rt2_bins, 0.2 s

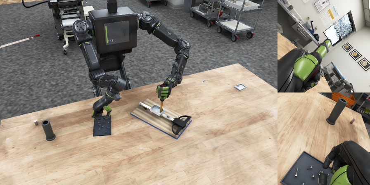R 551 -242 54, 20 -4 -98, -19 -98 0, 3, tips 18 34 106, 18 60 108, 7 44 74, -10 40 66, -22 39 59. L 592 34 218, -1 -99 13, -99 0 -13, 0, tips 68 -94 80, 22 -40 76, 5 -35 71, -11 -33 69, -29 -46 76. Base. Camera 1404 -378 907, -73 30 -62, 37 93 1

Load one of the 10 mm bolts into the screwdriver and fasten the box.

0 128 128 128 128 128 128 248 128 128 128 128 128 128 128 128 128 128 128 128 128 128 128 128 128 128 128 128 128 255 128 128 128 128 128 128 128 128 128 128 128 128 128 128 128 128 128 128
